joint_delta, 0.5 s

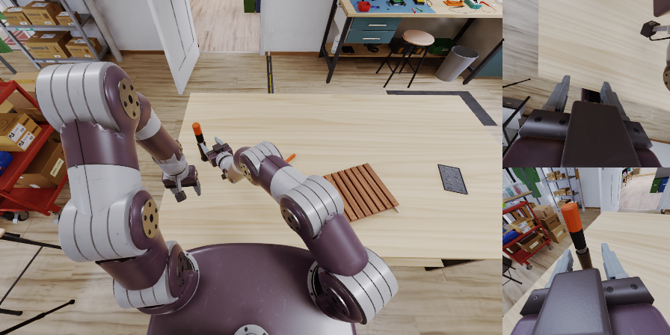R joints -35 65 29 61 0 -53 0, 600 194 930, 80 56 -23, 57 -82 0, 56. L joints 8 16 22 124 0 17 0, 343 227 981, -1 0 -100, 14 -99 0, 60. Torso joints 773. Base. Camera 14 4 1636, 55 1 -83, 2 -100 0

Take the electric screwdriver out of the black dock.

R491537488460500481499500 L501501500499503501496500 B500500500
